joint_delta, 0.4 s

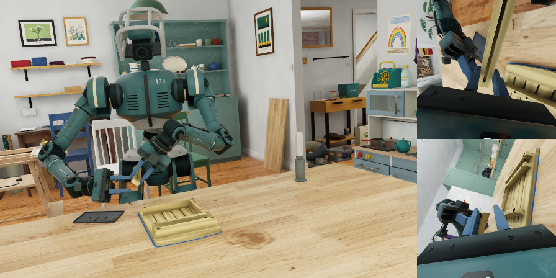R joints 28 38 -51 82 -19 37 -56, 521 -78 119, 42 90 7, 46 -15 -88, 31. L joints 43 12 -42 87 68 -81 49, 484 -46 129, 0 -67 -74, -4 74 -67, 27. Torso joints 385. Base. Camera 1741 74 447, -98 11 -16, 12 99 -8

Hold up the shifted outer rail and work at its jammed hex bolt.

R509512487513490487513499 L501494504504509511486474 B500500500
